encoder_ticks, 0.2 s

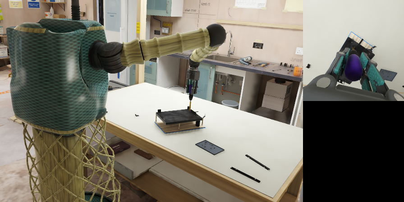R joints 119 56 42 101 103 66 -122, 726 -416 236, -2 -1 -100, -39 -92 1, 32. Torso joints 755. Base. Camera -1014 -1028 800, 83 44 -34, 48 -87 4
3397,2686,2526,3197,3219,2797,663,32,755,0,0,2048

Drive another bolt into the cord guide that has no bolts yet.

3396,2685,2527,3196,3219,2796,663,0,755,0,0,2048
